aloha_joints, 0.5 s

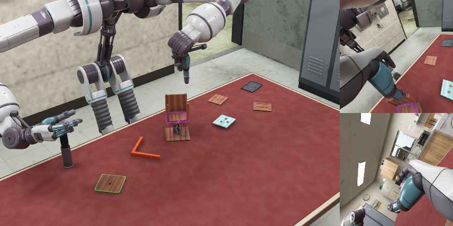R joints -16 84 5 92 -139 -63 -53, 571 -534 320, 19 95 25, 96 -24 16, 53, tips 21 8 153, 22 108 155, 8 54 93. L joints 123 25 -109 109 127 -103 -123, 494 67 282, -4 15 -99, 90 -43 -10, 58, tips 22 -4 154, 21 -111 155, 8 -54 93. Torso joints 487. Base. Camera 1909 -1137 1180, -67 53 -51, 63 78 -2
[2.151, 0.432, -1.896, 1.897, 2.217, -1.802, -2.144, 0.49, 0.022, -0.004, 0.154, 0.021, -0.111, 0.155, 0.008, -0.054, 0.093, -0.285, 1.459, 0.087, 1.607, -2.432, -1.093, -0.923, 0.45, 0.021, 0.008, 0.153, 0.022, 0.108, 0.155, 0.008, 0.054, 0.093, 0.487, 0.000, 0.000, 0.000]

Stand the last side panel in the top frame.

[2.172, 0.620, -2.022, 1.994, 2.186, -1.754, -1.901, 0.43, 0.022, -0.006, 0.154, 0.022, -0.110, 0.155, 0.008, -0.054, 0.093, -0.265, 1.454, 0.074, 1.603, -2.445, -1.092, -0.914, 0.45, 0.021, 0.008, 0.153, 0.022, 0.108, 0.155, 0.008, 0.054, 0.093, 0.487, 0.000, 0.000, 0.000]
